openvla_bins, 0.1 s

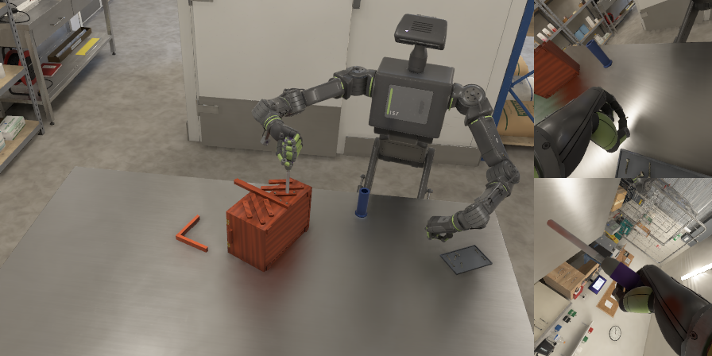R 55 -48 1599, -19 69 -69, 98 21 -6, 0, tips 35 63 103, 20 36 70, 6 35 69, -9 32 64, -21 38 54. L 596 217 1890, 2 75 66, 80 38 -46, 0, tips 18 -40 106, 19 -53 107, 6 -45 63, -10 -43 56, -22 -42 51. Base. Camera 2090, 1 -80 -60

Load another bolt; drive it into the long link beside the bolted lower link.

128 128 128 128 128 128 0 128 128 128 128 128 128 128 128 128 128 128 128 128 128 128 120 126 133 128 145 140 1 128 128 128 128 128 128 128 128 128 128 128 128 128 128 128 128 128 128
